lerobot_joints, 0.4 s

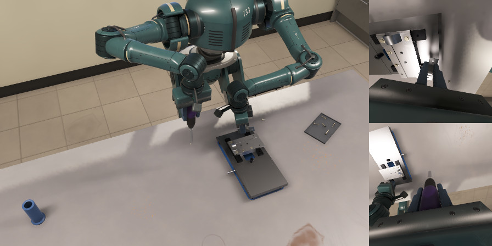R joints 124 55 -111 100 -68 97 -138, 434 -285 296, -7 0 -100, 1 -100 0, 35. L joints 75 2 -93 91 -110 99 -19, 385 -41 71, 8 19 -98, -95 32 -1, 13. Torso joints 359. Base. Camera 1119 -560 1091, -62 23 -75, 35 94 0
{"right_j1.pos": 124.1, "right_j2.pos": 54.9, "right_j3.pos": -111.3, "right_j4.pos": 100.2, "right_j5.pos": -67.6, "right_j6.pos": 96.7, "right_j7.pos": -137.9, "right_grip.pos": 31, "left_j1.pos": 75.4, "left_j2.pos": 1.7, "left_j3.pos": -92.6, "left_j4.pos": 91.1, "left_j5.pos": -109.7, "left_j6.pos": 98.6, "left_j7.pos": -18.7, "left_grip.pos": 12, "t1.pos": 358.6, "forward.pos": 0.0, "left.pos": 0.0, "turn_left.pos": 0.0}

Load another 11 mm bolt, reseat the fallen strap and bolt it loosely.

{"right_j1.pos": 124.3, "right_j2.pos": 54.8, "right_j3.pos": -111.2, "right_j4.pos": 99.9, "right_j5.pos": -67.3, "right_j6.pos": 97.0, "right_j7.pos": -138.0, "right_grip.pos": 0, "left_j1.pos": 78.3, "left_j2.pos": 4.8, "left_j3.pos": -89.1, "left_j4.pos": 92.3, "left_j5.pos": -105.8, "left_j6.pos": 98.3, "left_j7.pos": 9.1, "left_grip.pos": 0, "t1.pos": 357.2, "forward.pos": 0.0, "left.pos": -0.1, "turn_left.pos": 0.0}
